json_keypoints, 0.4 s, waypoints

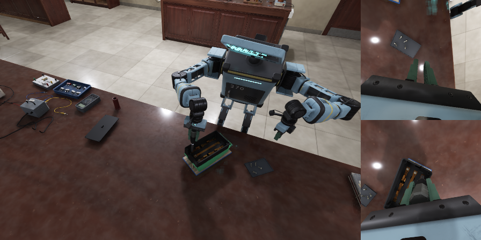R 651 -187 218, 21 2 -98, 10 -99 0, 29. L 461 242 221, 0 0 -100, -86 50 0, 16. Base. Camera 1265 -17 1009, -65 -26 -72, -39 92 1
{"right": {"points": [626.4, -189.4, 335.3, 648.7, -162.3, 218.0, 653.9, -211.1, 217.9]}, "left": {"points": [461.2, 242.0, 341.3, 445.5, 250.6, 221.3, 476.3, 232.8, 221.3]}, "base": [0.0, 0.0, 0.000]}

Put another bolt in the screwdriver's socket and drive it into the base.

{"right": {"points": [626.9, -189.5, 328.3, 649.2, -167.2, 210.9, 653.3, -206.0, 210.7]}, "left": {"points": [461.5, 242.0, 341.3, 445.7, 250.6, 221.3, 476.4, 232.8, 221.2]}}
